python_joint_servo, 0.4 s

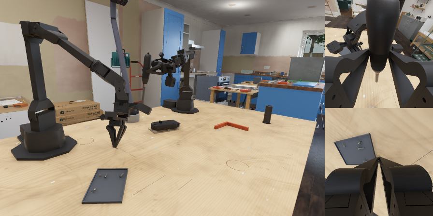R joints 35 -2 126 -23 56 10, 349 -350 73, 22 -24 -95, -57 75 -32, 2. L joints 60 18 78 72 43 105, 238 -109 303, -21 -93 -29, -98 19 11, 32. Camera 836 -689 337, -64 74 -23, 75 66 4
right.servo_j([0.604, -0.044, 2.195, -0.395, 0.985, 0.170])
right.gripper.move(0.002)
left.servo_j([1.054, 0.313, 1.370, 1.262, 0.745, 1.835])
left.gripper.move(0.032)

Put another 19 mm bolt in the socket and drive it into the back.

right.servo_j([0.836, -0.149, 2.331, -0.508, 1.068, 0.020])
right.gripper.move(0.000)
left.gripper.move(0.022)
